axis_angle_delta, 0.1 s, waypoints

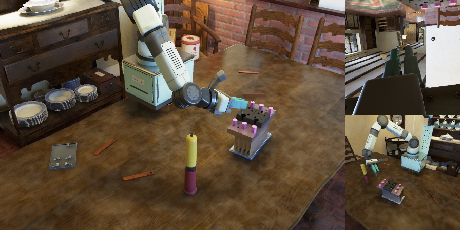R 507 -110 256, 39 85 -35, -92 37 -13, 10. Camera 1024 -1010 877, -57 61 -55, 73 68 0

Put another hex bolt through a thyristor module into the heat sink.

position: 1.1 6.7 -2.6; rotation: 0.79 0.27 0.55 10.7; gripper: 0.0
